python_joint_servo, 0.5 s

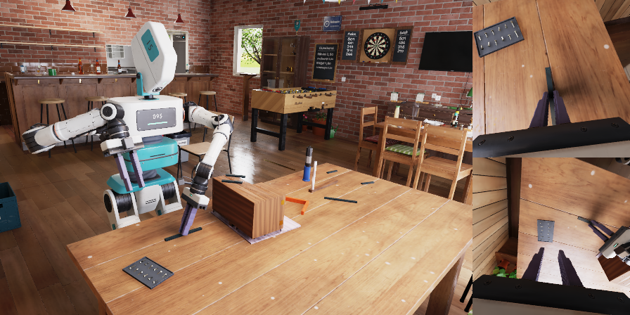R joints 82 61 -61 108 -102 92 -144, 530 -297 1030, 42 6 -90, -14 99 0, 36. L joints 90 -1 -122 62 -57 45 134, 509 -94 778, -2 -37 -93, -100 7 0, 13. Torso joints 341. Base. Camera 1509 -729 1457, -71 64 -30, 66 75 4
right.servo_j([1.435, 1.059, -1.072, 1.885, -1.784, 1.603, -2.519])
right.gripper.move(0.036)
left.servo_j([1.565, -0.009, -2.123, 1.083, -0.990, 0.787, 2.347])
left.gripper.move(0.013)
torso.move(0.341)
base.move(0.000, 0.000, 0.000)

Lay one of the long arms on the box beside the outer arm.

left.servo_j([1.629, 0.017, -2.109, 1.144, -0.991, 0.808, 2.346])
left.gripper.move(0.006)
